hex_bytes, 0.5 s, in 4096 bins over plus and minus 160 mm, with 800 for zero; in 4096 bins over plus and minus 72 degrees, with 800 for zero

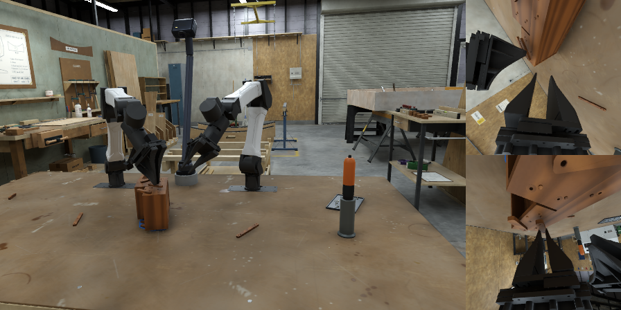R -245 279 952, 55 76 -36, 55 0 84, 9. L -154 256 1009, -48 65 -59, 72 68 17, 25. Camera 419, -1 21 98, 100 3 0

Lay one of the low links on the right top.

84E80E8267F88167FEFFF83389EAEC7437EB5F0AB5
